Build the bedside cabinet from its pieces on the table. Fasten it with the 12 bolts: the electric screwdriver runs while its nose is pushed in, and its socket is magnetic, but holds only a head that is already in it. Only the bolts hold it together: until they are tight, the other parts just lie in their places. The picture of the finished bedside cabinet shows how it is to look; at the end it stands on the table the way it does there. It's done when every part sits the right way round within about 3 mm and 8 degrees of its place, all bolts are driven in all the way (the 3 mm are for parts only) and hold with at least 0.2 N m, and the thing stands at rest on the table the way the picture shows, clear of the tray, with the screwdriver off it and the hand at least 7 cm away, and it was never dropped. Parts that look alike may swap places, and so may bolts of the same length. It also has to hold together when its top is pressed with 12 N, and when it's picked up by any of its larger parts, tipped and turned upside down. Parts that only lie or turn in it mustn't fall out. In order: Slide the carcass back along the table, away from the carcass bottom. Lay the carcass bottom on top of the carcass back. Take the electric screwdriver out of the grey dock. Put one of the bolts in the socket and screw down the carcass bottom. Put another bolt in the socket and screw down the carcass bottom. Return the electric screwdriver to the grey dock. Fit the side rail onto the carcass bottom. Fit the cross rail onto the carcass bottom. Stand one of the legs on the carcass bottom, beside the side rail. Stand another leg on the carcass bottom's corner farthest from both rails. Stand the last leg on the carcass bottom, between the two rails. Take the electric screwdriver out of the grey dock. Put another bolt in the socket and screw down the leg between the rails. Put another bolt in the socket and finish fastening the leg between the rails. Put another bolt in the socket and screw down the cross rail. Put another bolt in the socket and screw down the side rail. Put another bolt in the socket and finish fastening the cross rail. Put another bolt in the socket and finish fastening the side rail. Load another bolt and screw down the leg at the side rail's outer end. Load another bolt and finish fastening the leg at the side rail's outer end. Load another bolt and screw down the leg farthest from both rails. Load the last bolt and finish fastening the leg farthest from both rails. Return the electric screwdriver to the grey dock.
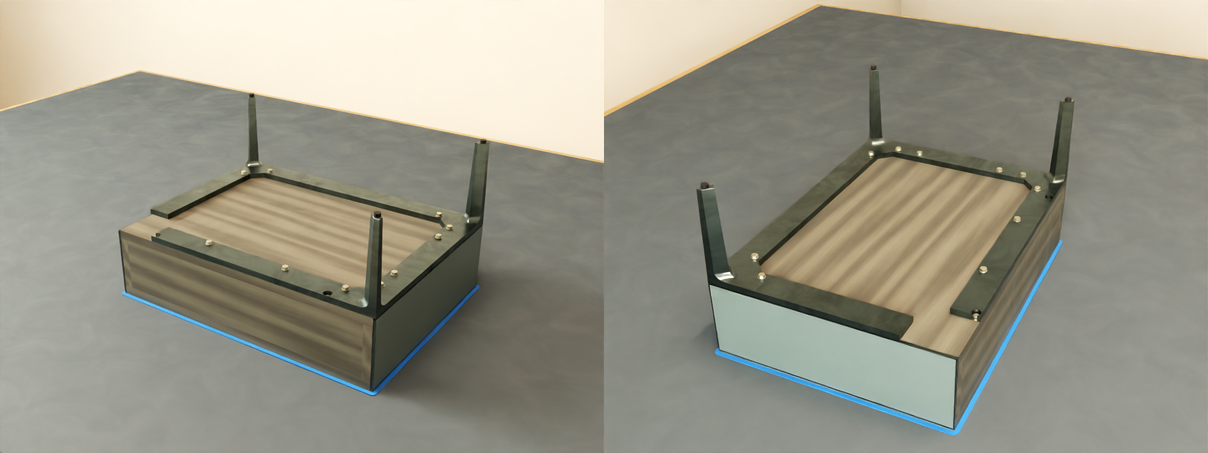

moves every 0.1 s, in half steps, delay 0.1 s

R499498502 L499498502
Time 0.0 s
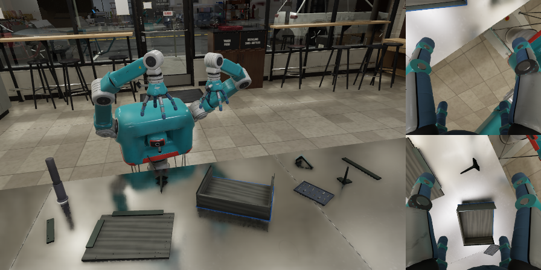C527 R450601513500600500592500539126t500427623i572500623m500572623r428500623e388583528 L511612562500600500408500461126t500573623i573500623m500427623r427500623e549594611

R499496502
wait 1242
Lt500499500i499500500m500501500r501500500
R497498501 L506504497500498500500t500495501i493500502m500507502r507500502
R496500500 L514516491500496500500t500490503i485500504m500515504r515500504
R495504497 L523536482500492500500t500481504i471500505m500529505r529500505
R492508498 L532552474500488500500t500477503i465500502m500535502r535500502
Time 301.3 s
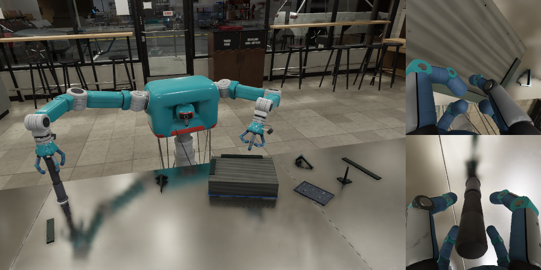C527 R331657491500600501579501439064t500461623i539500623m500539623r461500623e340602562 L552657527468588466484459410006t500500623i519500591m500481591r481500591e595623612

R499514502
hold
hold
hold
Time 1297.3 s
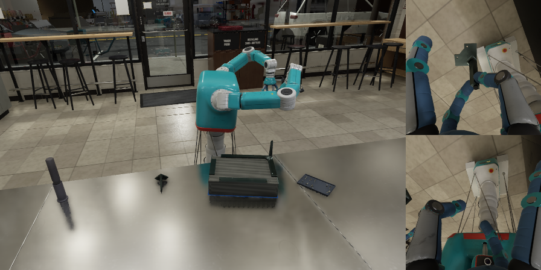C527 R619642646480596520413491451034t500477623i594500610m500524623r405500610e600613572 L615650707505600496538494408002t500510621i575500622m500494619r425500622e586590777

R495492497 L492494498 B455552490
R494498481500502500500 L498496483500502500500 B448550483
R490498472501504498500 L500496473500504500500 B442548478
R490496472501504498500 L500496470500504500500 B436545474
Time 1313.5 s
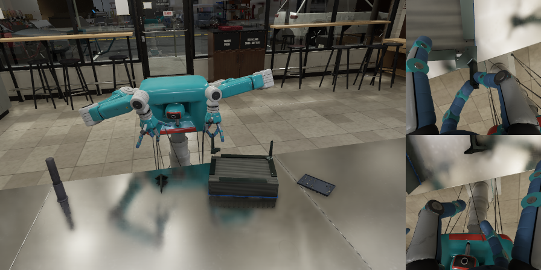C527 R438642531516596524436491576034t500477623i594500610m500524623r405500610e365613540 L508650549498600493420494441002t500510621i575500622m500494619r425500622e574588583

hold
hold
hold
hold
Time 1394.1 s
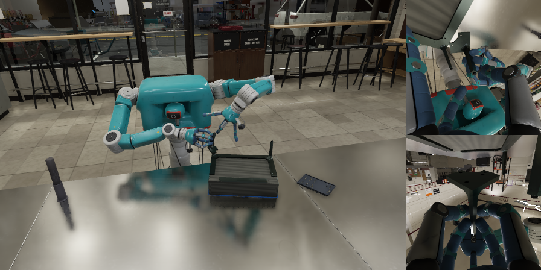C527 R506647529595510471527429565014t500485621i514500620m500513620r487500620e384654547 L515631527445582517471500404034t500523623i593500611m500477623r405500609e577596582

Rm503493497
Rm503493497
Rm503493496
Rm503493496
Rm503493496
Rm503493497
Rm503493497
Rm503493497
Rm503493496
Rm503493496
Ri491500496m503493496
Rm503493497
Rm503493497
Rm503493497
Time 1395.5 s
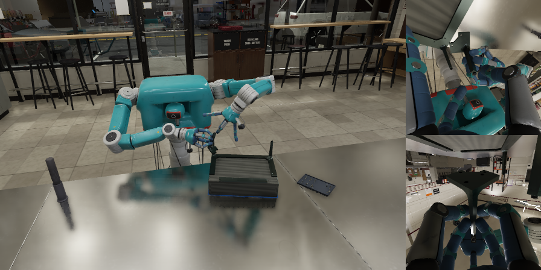C527 R506647529595510471527429565014t500485621i514500620m500513620r487500620e384654547 L515631527445582517471500404034t500523623i593500611m500477623r405500609e577596582

Rm503493496
Rm503493496
Rm503493496
Rm503493496
Rm503493496
Rm503493496
Rm503493497
Rm503493497
Rm503493497
Rm503493496
Rm503493496
Rm503493496
Rt501507496m503493497
Rt501507496m503493497r507500496
Rt501507496m503493497
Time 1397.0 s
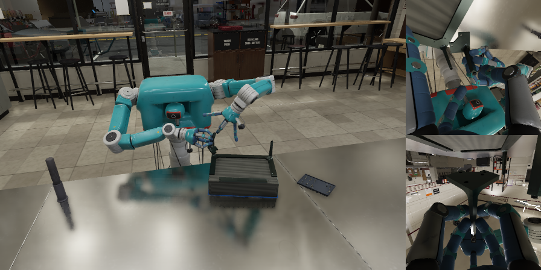C527 R506647529595510471527429565014t500486621i514500620m500513620r487500620e384654547 L515631527445582517471500404034t500523623i593500611m500477623r405500609e577596582

Rm504493496
Rm504493496
Rm504493496
Rt501507497m504493497
Rt501507497m504493497
Rt501507497m504493497
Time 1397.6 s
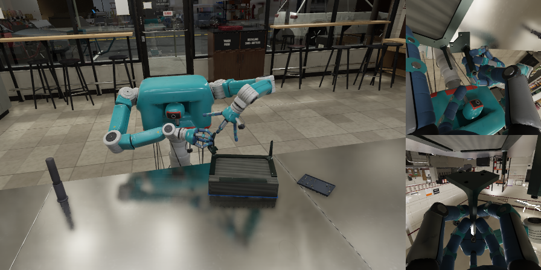C527 R506647529595510471527429565014t500486621i514500620m500513620r487500620e384654547 L515631527445582517471500404034t500523623i593500611m500477623r405500609e577596582

Rt501507496i490500495m504493496
Rt501507496m504493496
Rt501507496m504493496
Rt501507496m504493496
Rt501507496m504493497
Rt501507496m504493497
Rm504493497
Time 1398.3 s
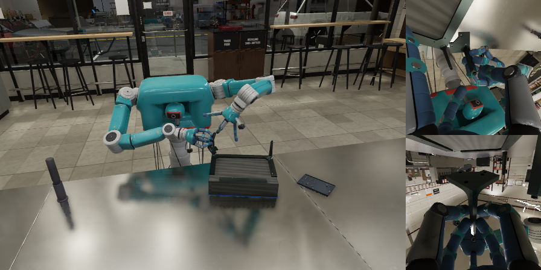C527 R506647529595510471527429565014t500486621i514500620m500513620r487500620e384654547 L515631527445582517471500404034t500523623i593500611m500477623r405500609e577596582

Rm504493497
Rm504493497
Rt501507497m504493497
Rm504493496
Rm504493496
Rt501507496m504493496r507500497
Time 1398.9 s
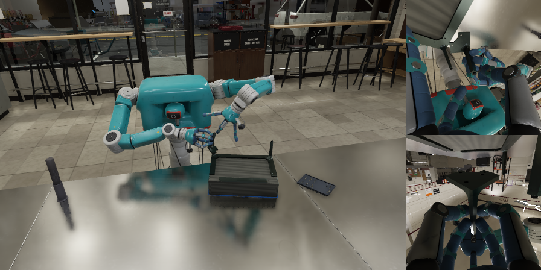C527 R506647529595510471527429565014t500486621i514500620m500513620r487500620e384654547 L515631527445582517471500404034t500523623i593500611m500477623r405500609e577596582

Rt501507496m504493497
Rt501507496m504493497
Rt501507496m504493497
Rt501507496m504493496
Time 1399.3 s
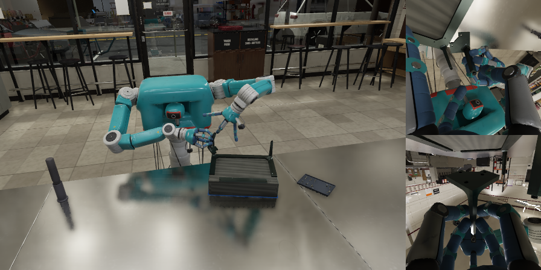C527 R506647529595510471527429565014t500486621i514500620m500513620r487500620e384654547 L515631527445582517471500404034t500523623i593500611m500477623r405500609e577596582

Rt501507496m504493496
Rt501507496m504493496
Rm504493497
Rm504493497
Rm504493497
Rm504493497
Rm504493497
Rm504493496
Rt501506497m504493496
Rt501506497m504493496
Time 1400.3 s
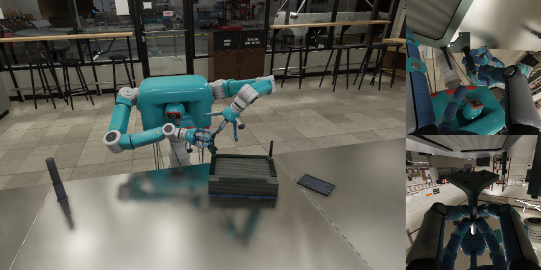C527 R506647529595510471527429565014t500486621i514500620m500513620r487500620e384654547 L515631527445582517471500404034t500523623i593500611m500477623r405500609e577596582

Rm504493497
Rm504493497
Rm504493497
Rm504493496
Rm504493496
Rm504493496
Rm504493497
Rm504493497
Rm504493497
Rm504493496
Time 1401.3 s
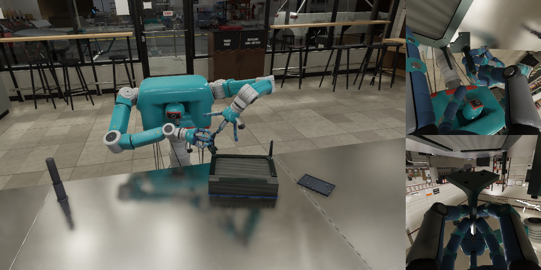C527 R506647529595510471527429565014t500485621i514500620m500513620r487500620e384654547 L515631527445582517471500404034t500523623i593500611m500477623r405500609e577596582

Rm504493496
Rm504493496
Rm504493497
Rm504493497
Rm504493497
Rm504493496
Rm504493496
Rm504493496
Rm504493497
Rm504493497
Rt501507497m504493497
Rm504493496
Rt501507496m504493496
Rt501507496m504493496
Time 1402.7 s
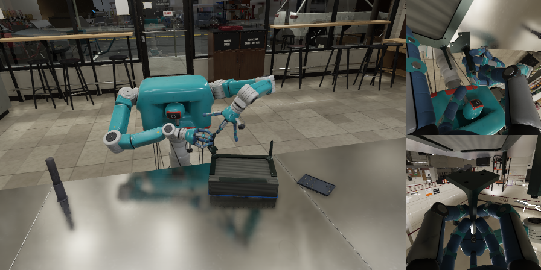C527 R506647529595510471527429565014t500485621i514500620m500513620r487500620e384654547 L515631527445582517471500404034t500523623i593500611m500477623r405500609e577596582

Rt501507496m504493496
Rm504493497
Rm504493497
Rt501506497m504493497
Rm504493496
Rt501507496m504493496
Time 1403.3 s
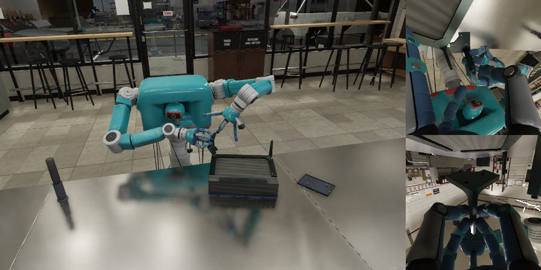C527 R506647529595510471527429565014t500485621i514500620m500513620r487500620e384654547 L515631527445582517471500404034t500523623i593500611m500477623r405500609e577596582

Rt501507496m504493496
Rt501507496m504493496
Rt501506497m504493497
Rt501506497m504493497
Rt501506497m504493497
Rm504493496
Rm504493496
Rm504493496
Rt501507497m504493497 L498498504
Rt501507497m504493497 L496504503501500503500
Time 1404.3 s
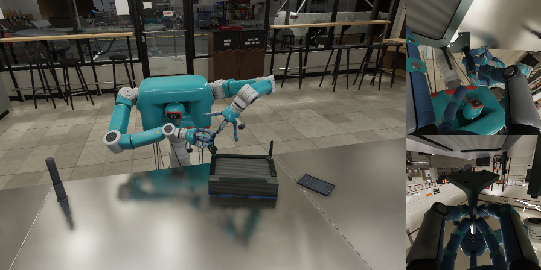C527 R506647529595510471527429565014t500485621i514500620m500513620r487500620e384654547 L515631527445582517471500404034t500523623i593500611m500477623r405500609e577596582

Rt501507496m504493496 L495510504503500504500
Rt501507496m504493496 L490520506503500506500
Rt501507496m504493496 L485528508504500509500
Rt501507496m504493496 L485530508503500508500
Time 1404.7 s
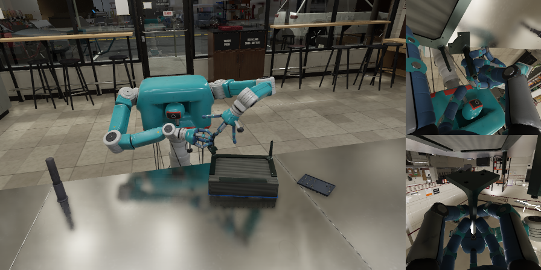C527 R506647529595510471527429565014t500486621i514500620m500513620r487500620e384654547 L513635528441578519471501404034t500523623i593500611m500477623r405500609e578599582

Rt501506497m504493497 L486524509502500505500
Rt501506497m504493497 L487514507
Rt501506497m504493497 L491508504
Rt501507496m504493496
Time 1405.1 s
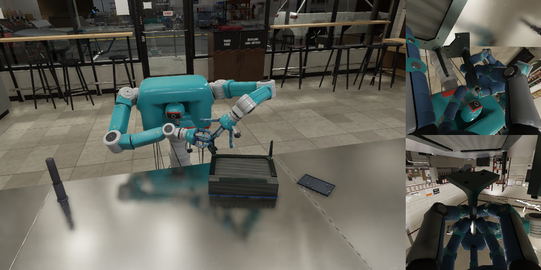C527 R506647529595510471527429565014t500485621i514500620m500513620r487500620e384654547 L510639529439577520471501404034t500523623i593500611m500477623r405500609e579601582

Rt501507496m504493496 L499498502
Rt501507496m504493496 Lt500495500i503500497m500504500
Rt501506497m504493497
Rt501506497m504493497 Lt500495500m500504500
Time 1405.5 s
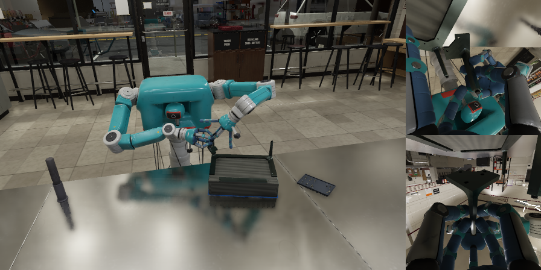C527 R506647529595510471527429565014t500486621i514500620m500513620r487500620e384654547 L510640529439577519471501404028t500520623i593500611m500479623r405500609e578602582

Rt501506497m504493497 L499498502t500497500m500505500
Rm504493496 Lt500496499i503500497m500504499
Rm504493496 Lt500491496i501500499m500512495r501500501
Rm504493496 Lt500489495i498500502m500514493r504500504
